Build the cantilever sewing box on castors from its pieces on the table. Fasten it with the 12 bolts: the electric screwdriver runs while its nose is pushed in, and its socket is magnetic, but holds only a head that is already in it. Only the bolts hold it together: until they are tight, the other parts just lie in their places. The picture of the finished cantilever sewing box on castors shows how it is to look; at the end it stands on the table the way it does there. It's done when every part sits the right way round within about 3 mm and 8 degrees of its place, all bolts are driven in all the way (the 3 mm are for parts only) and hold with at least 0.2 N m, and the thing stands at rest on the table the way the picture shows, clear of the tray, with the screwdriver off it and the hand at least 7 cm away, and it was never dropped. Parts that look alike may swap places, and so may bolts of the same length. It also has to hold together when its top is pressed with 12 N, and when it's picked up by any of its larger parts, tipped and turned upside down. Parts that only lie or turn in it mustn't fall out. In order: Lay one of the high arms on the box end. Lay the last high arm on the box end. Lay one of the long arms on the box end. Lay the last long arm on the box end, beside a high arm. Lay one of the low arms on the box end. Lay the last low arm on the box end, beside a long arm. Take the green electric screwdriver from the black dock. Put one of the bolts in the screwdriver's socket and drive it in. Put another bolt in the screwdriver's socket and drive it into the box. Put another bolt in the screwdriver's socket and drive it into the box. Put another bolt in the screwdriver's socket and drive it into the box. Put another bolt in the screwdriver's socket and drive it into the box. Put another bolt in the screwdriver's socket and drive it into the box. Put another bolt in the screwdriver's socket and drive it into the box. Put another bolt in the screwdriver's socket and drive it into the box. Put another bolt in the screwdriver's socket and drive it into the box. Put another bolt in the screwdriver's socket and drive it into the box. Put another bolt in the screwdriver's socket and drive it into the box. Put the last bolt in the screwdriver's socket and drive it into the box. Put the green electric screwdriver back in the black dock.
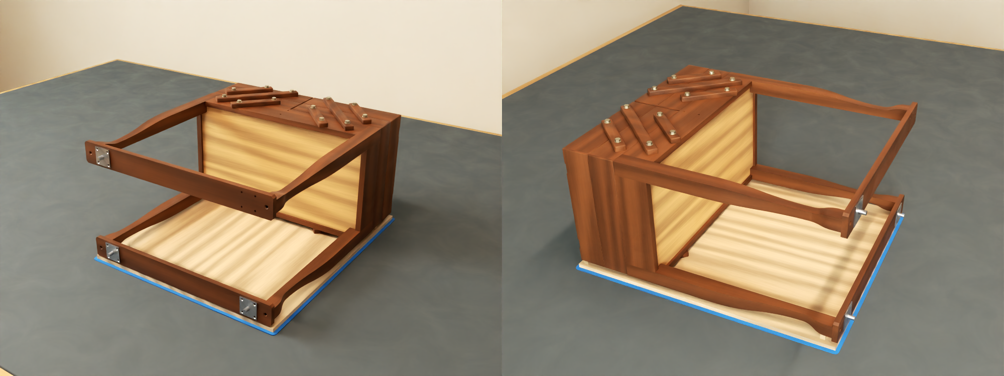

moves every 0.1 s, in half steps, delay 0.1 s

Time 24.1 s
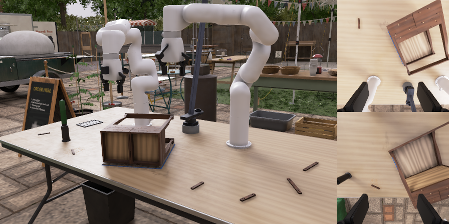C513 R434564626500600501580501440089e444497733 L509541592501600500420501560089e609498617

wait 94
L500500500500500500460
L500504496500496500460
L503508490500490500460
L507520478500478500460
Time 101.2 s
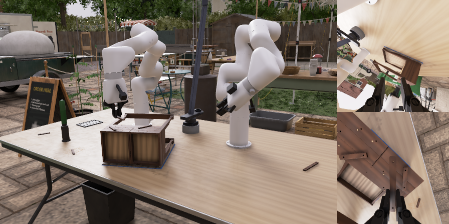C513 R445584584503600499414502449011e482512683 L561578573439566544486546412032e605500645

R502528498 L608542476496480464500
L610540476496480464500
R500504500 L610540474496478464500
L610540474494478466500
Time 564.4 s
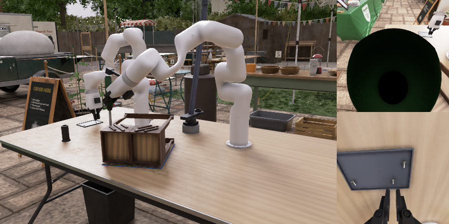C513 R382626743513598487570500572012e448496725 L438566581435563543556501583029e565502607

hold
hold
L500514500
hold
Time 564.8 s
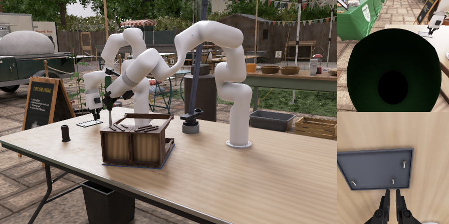C513 R382626743513598487570500572012e448496725 L438566581435563543556501583029e565502607

hold
L502512500
hold
hold
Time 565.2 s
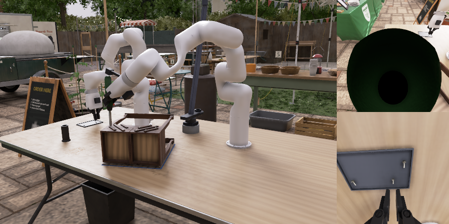C513 R382626743513598487570500572012e448496725 L438567581435563543556501583029e565502607

hold
R500506500
R502516500 L502514500
R502524498
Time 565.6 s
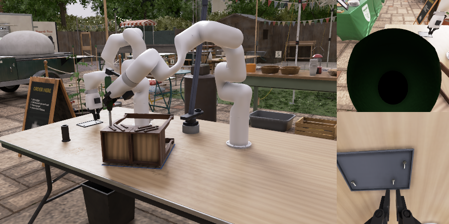C513 R382627743513598487570500572012e448496725 L438567581435563543556501583029e565502607

R502526500
R500520500
R500512500
hold
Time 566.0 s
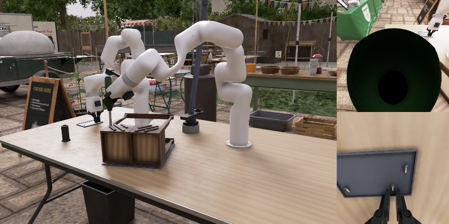C513 R383631743513598487570500572012e444497729 L438567581435563543556501583029e565502607

R500502500
R500500500500498500496 L500514500
hold
hold
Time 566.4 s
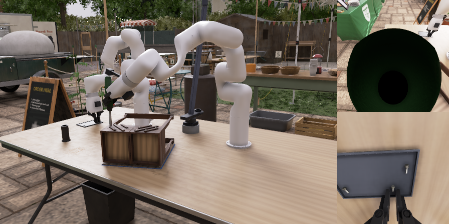C513 R383632743513598487569500572012e444497729 L438567581435563543556501583029e565502607

L502512500
R498500502
R496502504
R494502508
